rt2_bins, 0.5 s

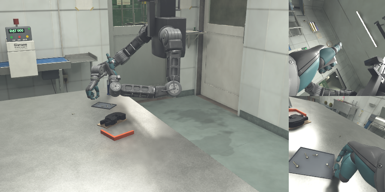R 519 9 32, -18 21 -96, 79 61 -1, 1, tips 18 35 106, 19 59 108, 7 44 74, -10 40 66. L 381 165 345, -63 -56 54, -78 47 -41, 0, tips 66 -95 79, 22 -42 80, 5 -39 75, -11 -38 71. Base. Camera 699 2073 700, -24 -92 -30, -97 26 -1

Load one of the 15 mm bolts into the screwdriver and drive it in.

0 127 125 127 127 127 122 253 128 128 128 128 128 128 128 128 128 128 128 128 129 147 134 111 147 121 255 128 128 128 128 128 128 128 128 128 128 128 128 128 128 128
